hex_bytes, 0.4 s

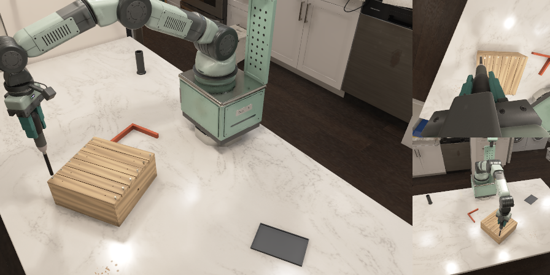R -472 622 824, 1 100 -1, 16 0 99, 34. Camera 913, 0 62 78, 100 0 0

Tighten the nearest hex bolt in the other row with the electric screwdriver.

5C174B7AE800800800FFF
